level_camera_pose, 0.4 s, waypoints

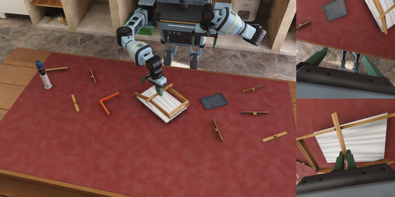R 33 1147 1087, 15 97 -17, -64 22 74, 10. L 290 947 1279, 1 100 1, -97 0 23, 110. Base. Camera 1241, -2 74 67, 100 3 0
R508787522515597483436522574010 L572737570501600501403500523110 B500500500

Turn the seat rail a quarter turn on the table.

R508791522516597483433523571000
